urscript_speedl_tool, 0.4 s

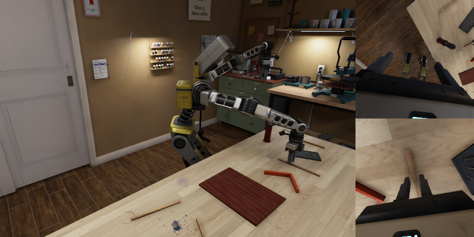R 631 654 1055, 0 100 0, 75 0 66, 25. L 599 283 1550, 1 100 0, -10 0 -99, 110. Base. Camera 679, 0 36 93, 100 0 0

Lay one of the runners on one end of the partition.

speedl(in_tool([0.001, 0.000, 0.026, 0.00, 0.00, 0.00]), a=5) # right
rq_move(198) # right
speedl(in_tool([0.000, 0.000, 0.000, 0.00, 0.00, 0.00]), a=5) # left
rq_move(0) # left
set_base([0.000, 0.000, 0.000])
